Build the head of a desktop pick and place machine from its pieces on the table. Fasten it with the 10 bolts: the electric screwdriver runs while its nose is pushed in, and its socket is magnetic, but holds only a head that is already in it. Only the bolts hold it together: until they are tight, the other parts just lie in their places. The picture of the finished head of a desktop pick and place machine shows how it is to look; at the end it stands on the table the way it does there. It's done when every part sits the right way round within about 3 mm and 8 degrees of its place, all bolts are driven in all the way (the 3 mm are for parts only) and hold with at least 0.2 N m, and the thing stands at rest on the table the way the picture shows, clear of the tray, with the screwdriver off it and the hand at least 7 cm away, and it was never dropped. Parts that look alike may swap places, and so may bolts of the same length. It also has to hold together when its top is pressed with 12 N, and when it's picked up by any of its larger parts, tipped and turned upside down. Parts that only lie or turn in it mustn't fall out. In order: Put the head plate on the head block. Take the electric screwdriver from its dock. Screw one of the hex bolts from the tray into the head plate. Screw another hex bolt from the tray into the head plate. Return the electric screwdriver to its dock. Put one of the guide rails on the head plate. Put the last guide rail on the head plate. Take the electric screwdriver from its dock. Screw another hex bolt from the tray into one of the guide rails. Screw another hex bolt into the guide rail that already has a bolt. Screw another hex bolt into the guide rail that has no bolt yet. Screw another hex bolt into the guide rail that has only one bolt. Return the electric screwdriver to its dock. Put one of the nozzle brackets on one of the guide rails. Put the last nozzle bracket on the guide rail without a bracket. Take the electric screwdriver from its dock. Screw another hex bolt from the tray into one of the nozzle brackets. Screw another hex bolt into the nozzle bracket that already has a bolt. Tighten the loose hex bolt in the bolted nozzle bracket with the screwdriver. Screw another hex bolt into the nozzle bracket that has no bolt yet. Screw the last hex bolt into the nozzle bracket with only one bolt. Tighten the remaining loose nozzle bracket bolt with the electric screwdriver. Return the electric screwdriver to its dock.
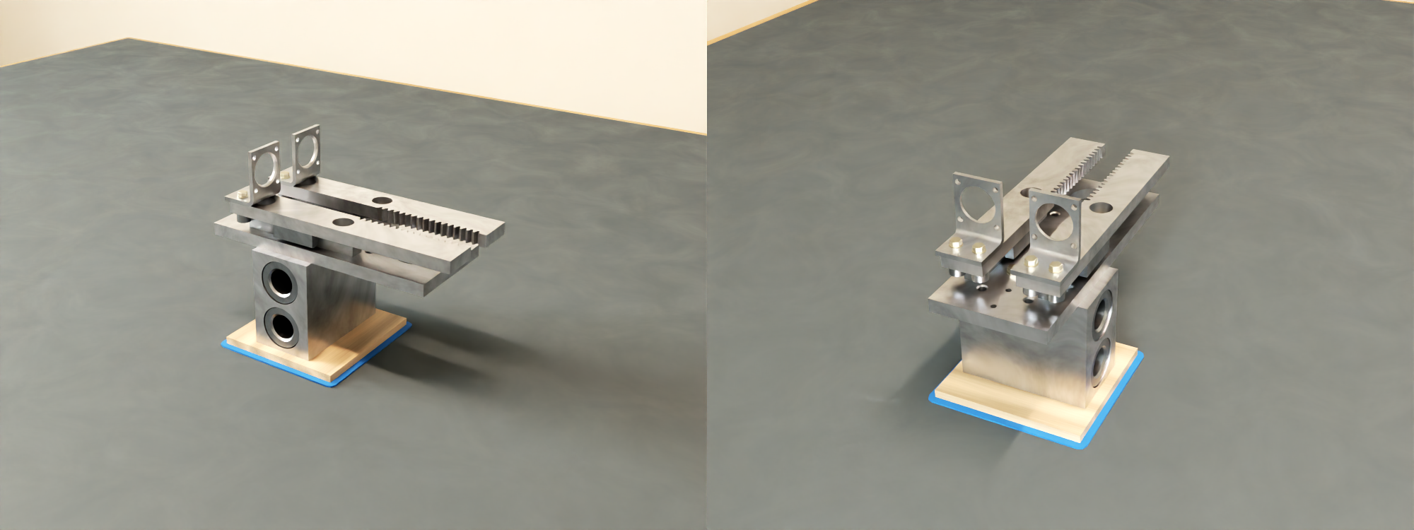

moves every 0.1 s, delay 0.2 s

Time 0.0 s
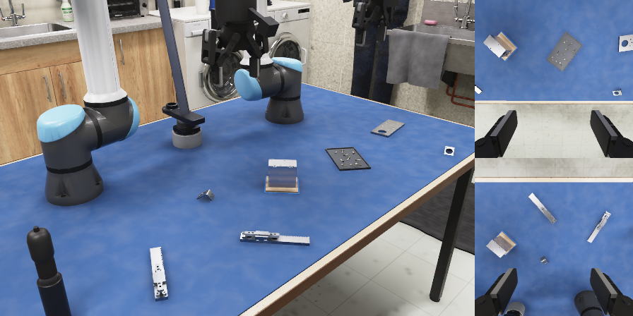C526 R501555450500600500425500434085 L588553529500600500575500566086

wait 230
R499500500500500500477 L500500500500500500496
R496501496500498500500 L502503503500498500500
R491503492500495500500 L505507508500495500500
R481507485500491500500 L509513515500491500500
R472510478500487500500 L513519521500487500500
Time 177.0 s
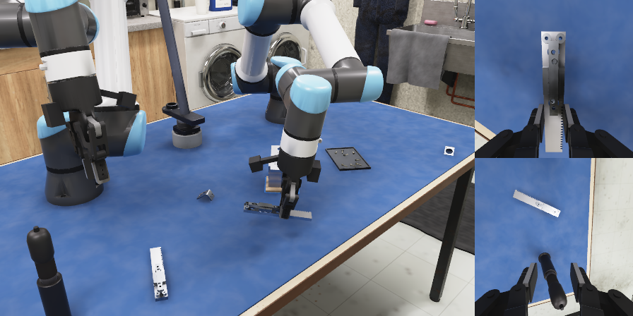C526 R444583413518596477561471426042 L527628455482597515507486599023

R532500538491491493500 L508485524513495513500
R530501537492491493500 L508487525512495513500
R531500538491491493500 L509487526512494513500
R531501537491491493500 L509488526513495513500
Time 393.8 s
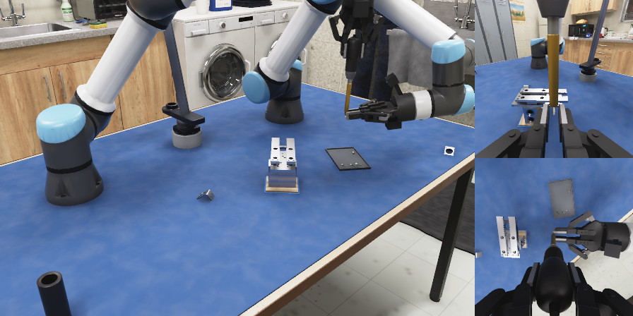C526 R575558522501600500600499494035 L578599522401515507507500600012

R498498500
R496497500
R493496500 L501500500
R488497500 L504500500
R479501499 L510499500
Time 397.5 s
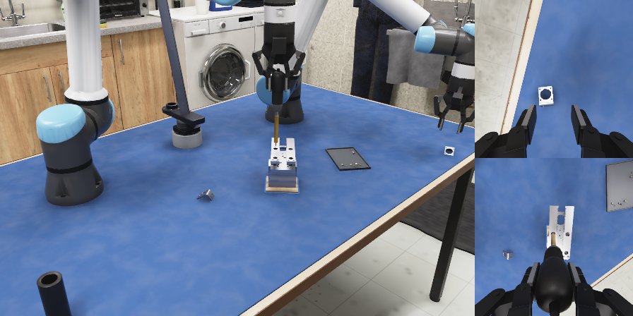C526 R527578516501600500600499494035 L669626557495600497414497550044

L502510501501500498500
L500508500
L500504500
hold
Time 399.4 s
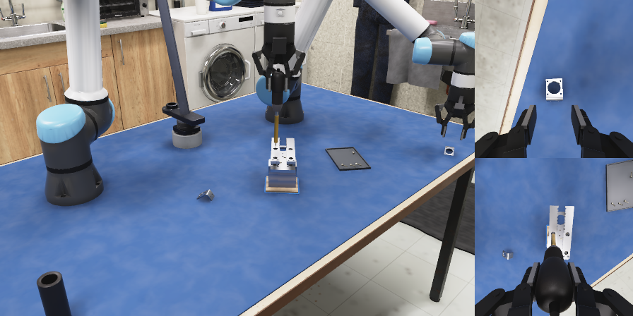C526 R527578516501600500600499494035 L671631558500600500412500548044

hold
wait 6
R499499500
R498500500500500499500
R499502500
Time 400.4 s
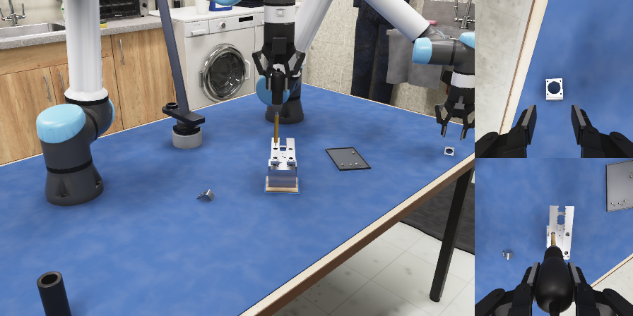C526 R527578516501600500600499494035 L671631558500600500412500548044

R500504500
R500506500
R500506500
R500506500
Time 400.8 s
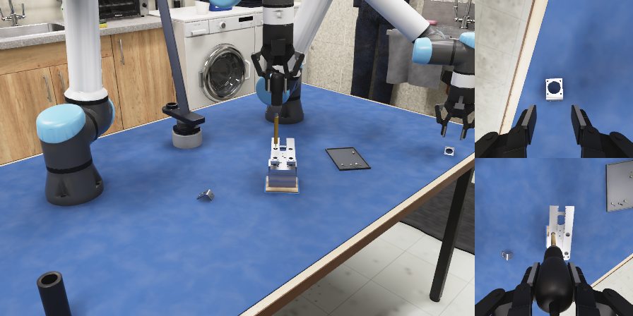C526 R527579516501600500600499494035 L671631558500600500412500548044

R500505500
R499503500
R500501500
R500500500
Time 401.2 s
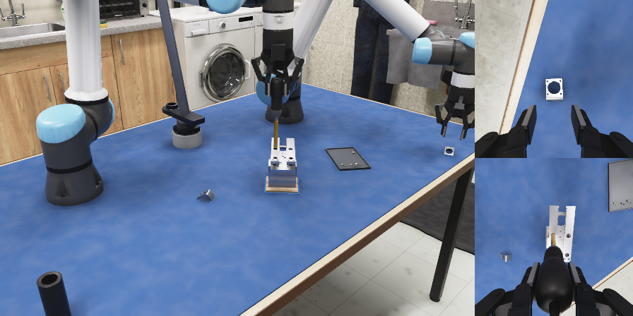C526 R527582516501600500600499494035 L671631558500600500412500548044

hold
hold
hold
hold
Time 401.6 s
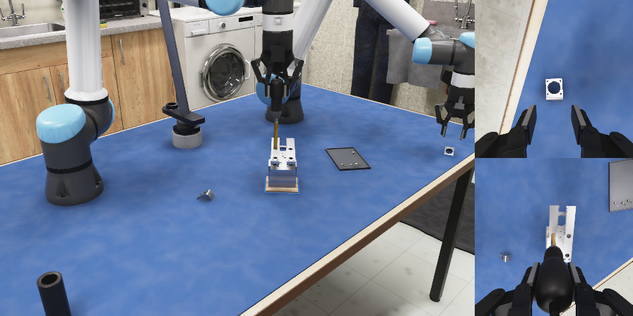C526 R527582516502600500600498494035 L671631558500600500412500548044

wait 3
R500501500
R500503500
R500505500
R500505500
R500504500
hold
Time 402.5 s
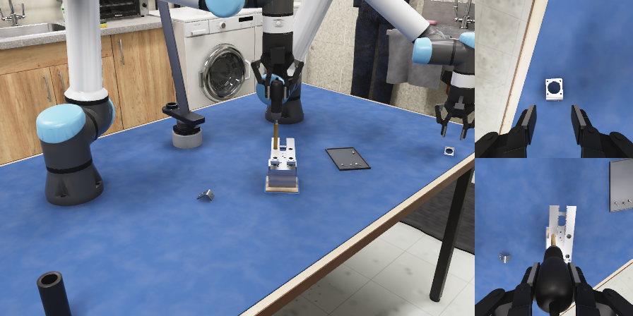C526 R527584516501600500600498494035 L671631558500600500412500548044

hold
hold
hold
R500504500
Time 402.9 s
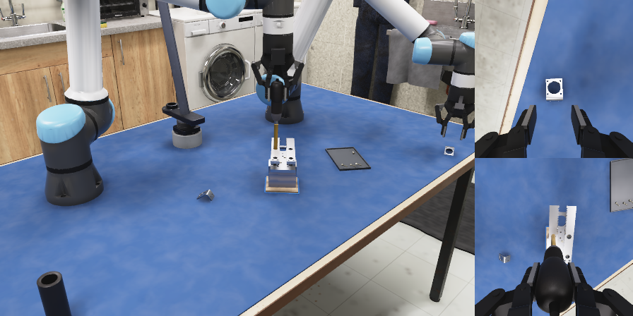C526 R527584516501600500600499494035 L671631558500600500412500548044

hold
R499504500
R499504500
hold
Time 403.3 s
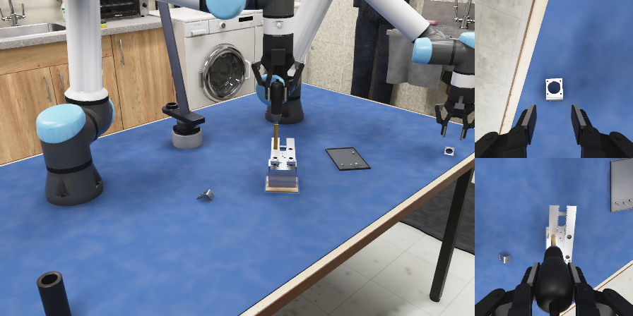C526 R527584516501600500600499494035 L671631558500600500412500548044

R500504500
R500505500
hold
hold
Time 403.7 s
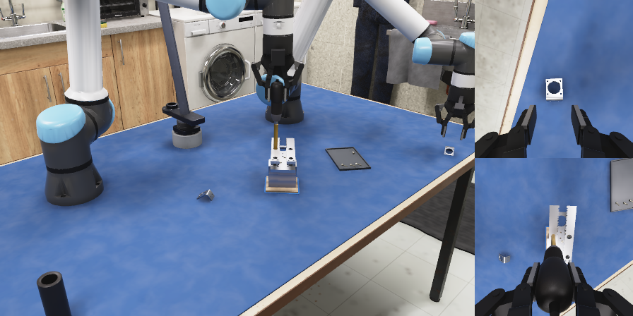C526 R527585516501600500600499494035 L671631558500600500412500548044

hold
hold
R499505500
hold
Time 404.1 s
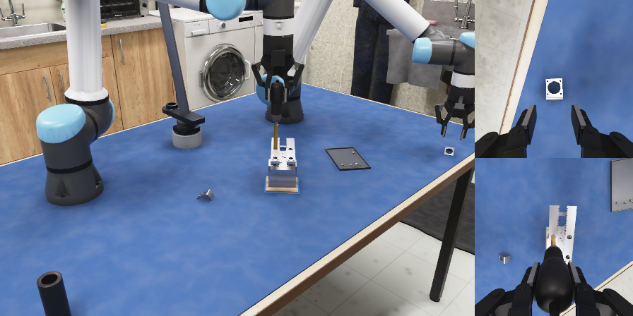C526 R527585516501600500600499494035 L671631558500600500412500548044

hold
R500504500
hold
hold
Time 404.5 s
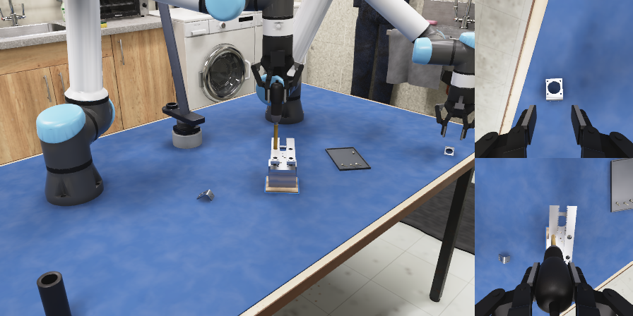C526 R527585516501600500600499494035 L671631558500600500412500548044

hold
R500504500
hold
R500504500
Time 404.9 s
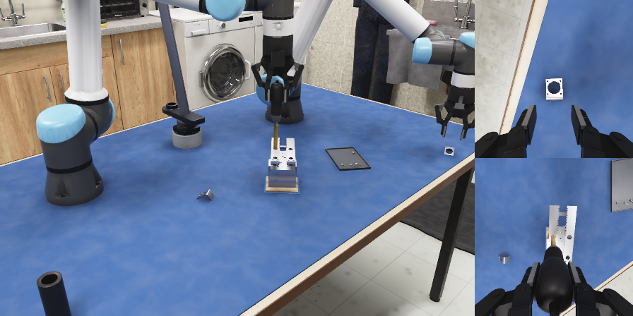C526 R527585516501600500600499494035 L671631558500600500412500548044

hold
hold
R500504500
hold
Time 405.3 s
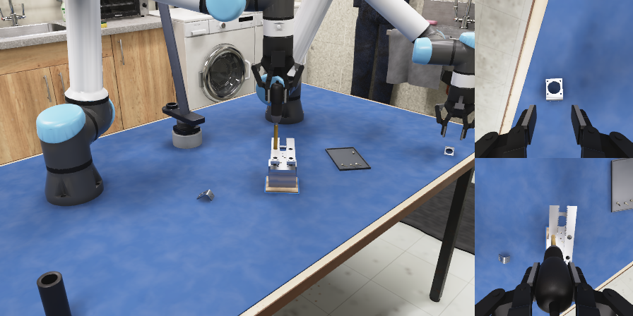C526 R527585516501600500600499494035 L671631558500600500412500548044

hold
R499504500
hold
hold
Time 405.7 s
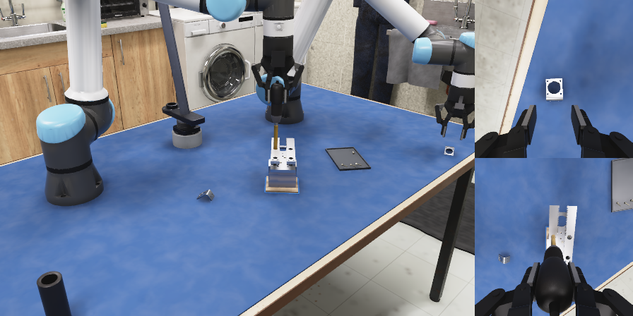C526 R527585516501600500600499494035 L671631558500600500412500548044

R500505500
hold
hold
hold
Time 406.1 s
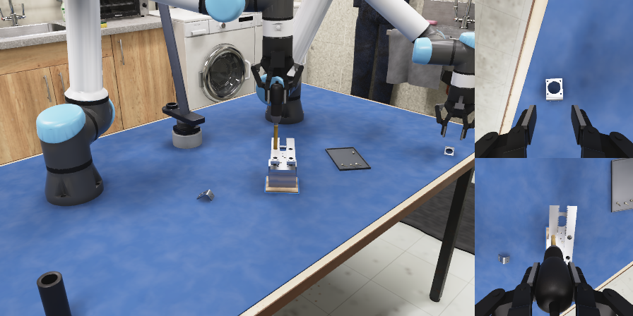C526 R527586516501600500600499494035 L671631558500600500412500548044

hold
hold
hold
L500503500500499500500
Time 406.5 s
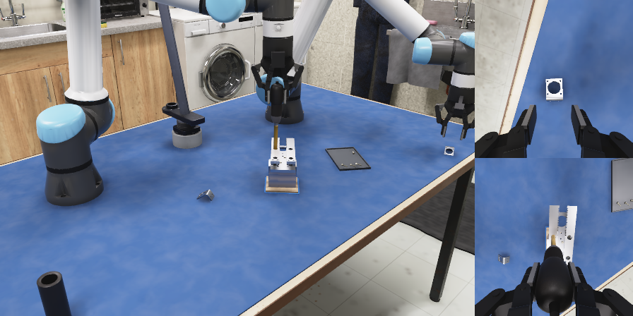C526 R527586516501600500600499494035 L671631558500600500412500548044

R500504500 L500506500
L499510500500498500500
L499513500
L499515500500499500500
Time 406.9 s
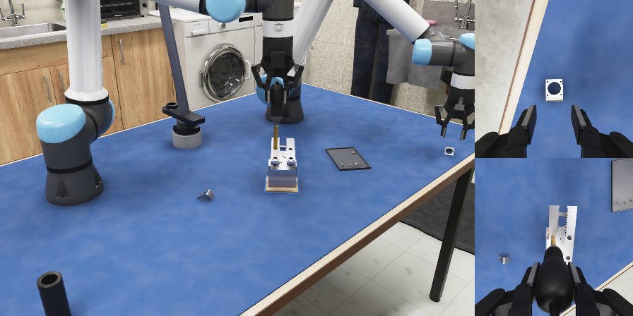C526 R527586516501600500600499494035 L671632558500600500412500547044

R500504500 L499515500500499500500
L500513500
L500511500
L500508500
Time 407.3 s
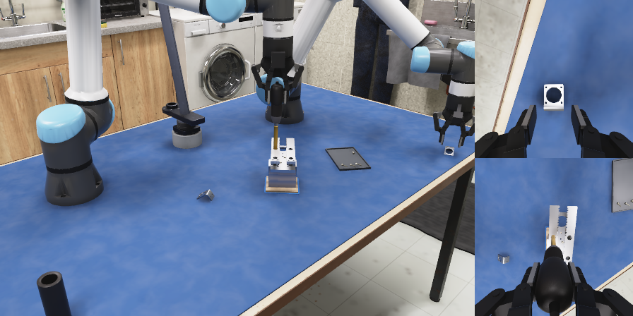C526 R527586516501600500600499494035 L670639558500600500411500545044

R500505500 L500504500
hold
R500504500 L500501500500500500460
L500500500500500500460
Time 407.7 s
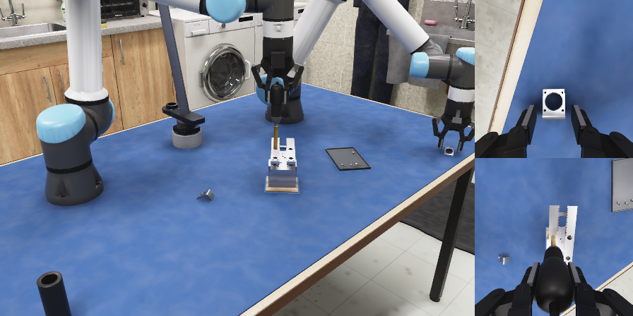C526 R527586516501600500600499494035 L670642558500600500411500545044

L500500500500500500461
hold
hold
hold
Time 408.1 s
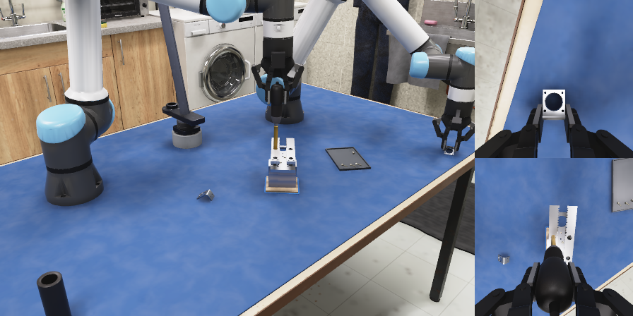C526 R527586516501600500600499494035 L671642558500600500411500545025

hold
hold
hold
hold
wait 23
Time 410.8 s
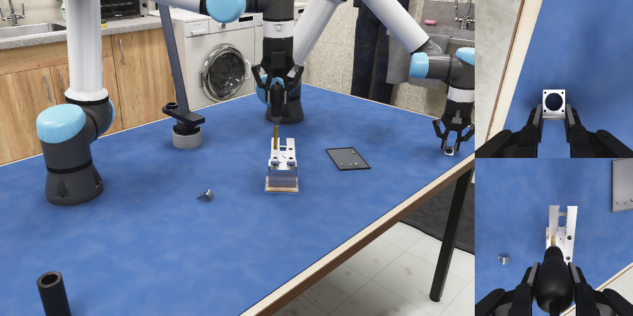C526 R527586516501600500600499494035 L671642558500600500411500545025

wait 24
R499503500
R499502500
R500497500
R500491500
R500486500
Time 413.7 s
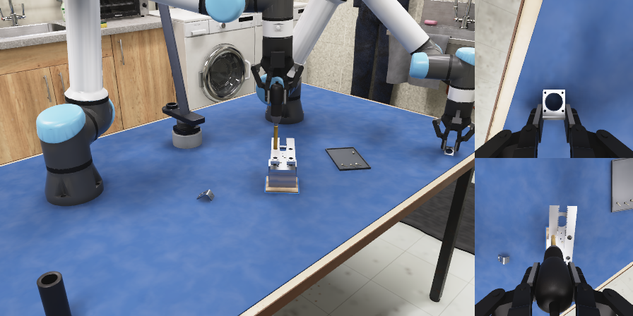C526 R527585516501600500600499494035 L671642558500600500411500545025

R500479500
R500479497
R500482493
R499488488
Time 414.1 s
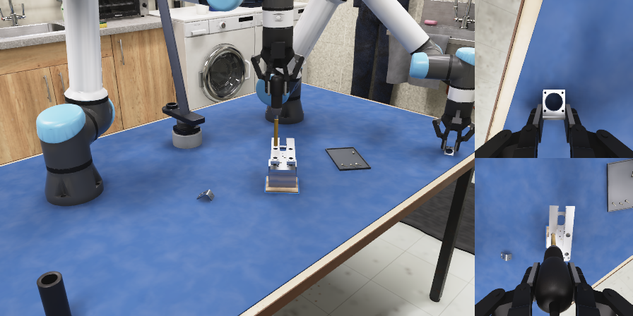C526 R527578516502600500600498494035 L671642558500600500411500545025

R499494482
R498498478500500501500
R498500477
R499502481
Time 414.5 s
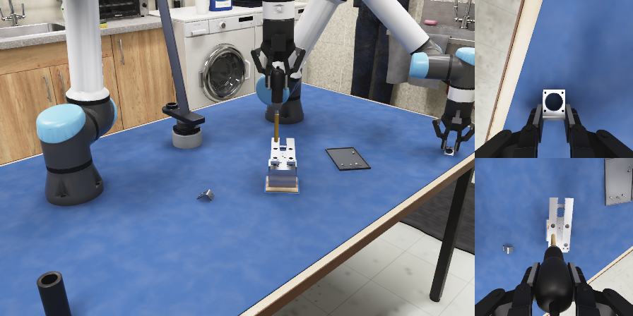C526 R526575509501600500600499494035 L671642558500600500411500545025

R499504486
R500505492
R500505496
R500504499
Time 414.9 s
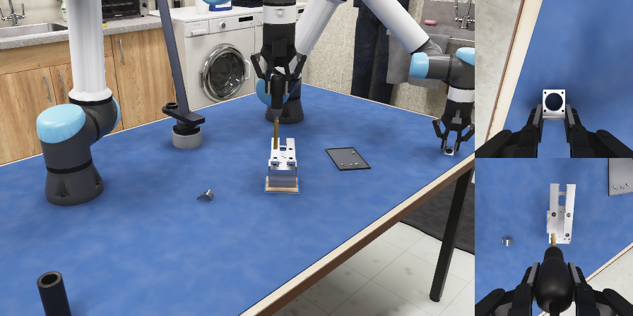C526 R526577502501600500600499494035 L671642558500600500411500545025

R500503500
hold
hold
hold
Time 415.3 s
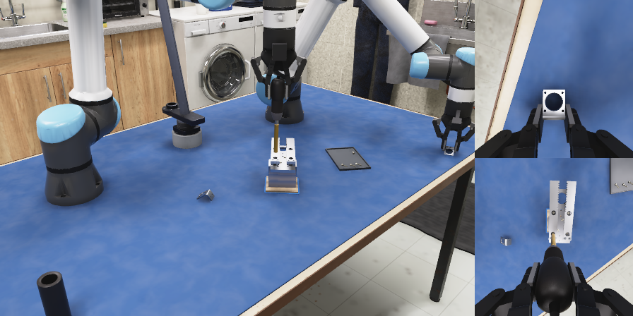C526 R526578502501600500600499494035 L671642558500600500411500545025

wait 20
R499500500
R499502500
R500504500
R500507500
R500508500
R500507500
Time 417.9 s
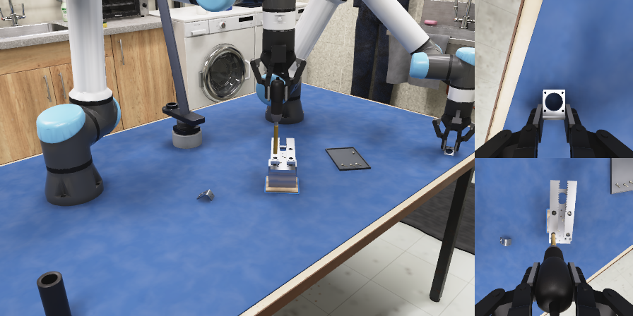C526 R526580502501600500600499494035 L671642558500600500411500545025

R500505500
R500504500
R500503500
hold
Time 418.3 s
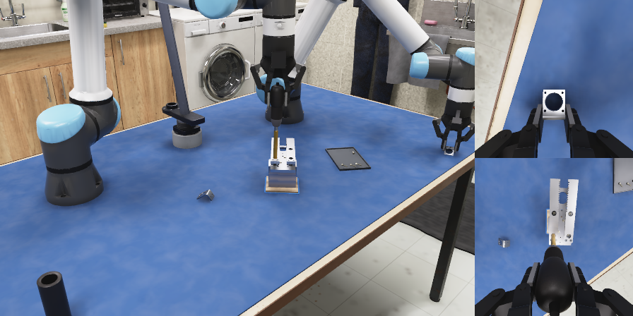C526 R526583502501600500600499494035 L671642558500600500411500545025

hold
hold
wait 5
R500501500
R500504500
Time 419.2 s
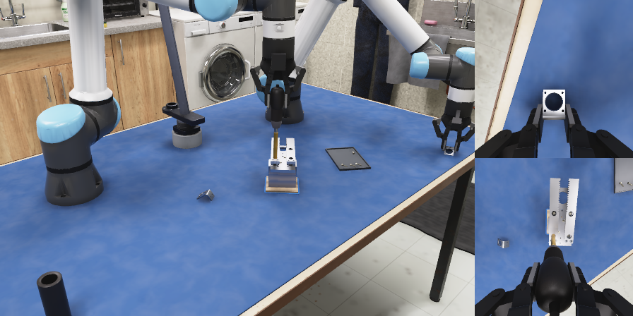C526 R526584502501600500600499494035 L671642558500600500411500545025

R500505500
R500505500
R500506500
hold
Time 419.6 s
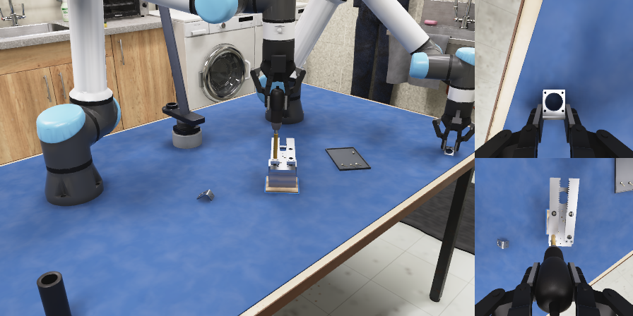C526 R526585502501600500600499494035 L671642558500600500411500545025

hold
hold
hold
R500504500
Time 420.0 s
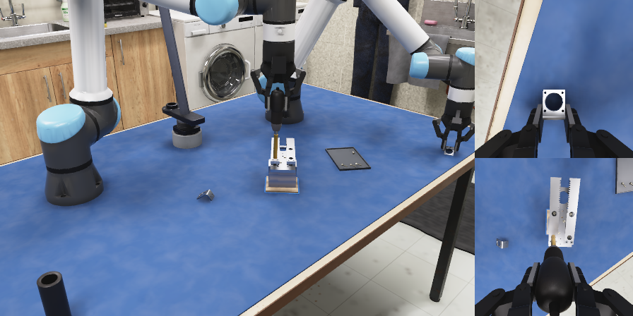C526 R526585502500600500600500494035 L671642558500600500411500545025

R500505500
hold
hold
R499504500
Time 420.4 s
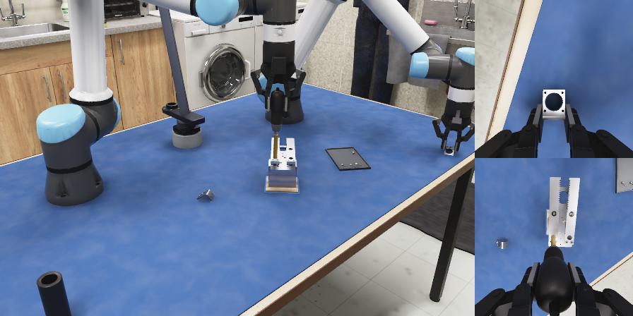C526 R526586502500600500600500494035 L671642558500600500411500545025

R499505500
hold
hold
R500505500
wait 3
